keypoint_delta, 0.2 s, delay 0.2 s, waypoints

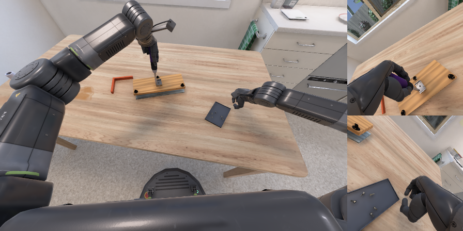R 324 499 383, 0 100 0, 7 0 100, 1, tips 17 36 106, 18 59 108, 7 44 74, -10 40 66, -21 39 60. L -89 346 536, 6 100 -3, 6 -3 -100, 17, tips 16 -28 123, 23 -55 124, 6 -65 125, -10 -43 56, -22 -42 51. Base. Head -3 53. Camera 556, 0 85 53, 100 0 0

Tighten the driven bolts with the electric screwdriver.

R501500501498501504497501495t500500500i500500500m500500500r500500500l500500500 L499501502507501520495500487t502479493i499504498m499515493r500500500l501502501 B500501500
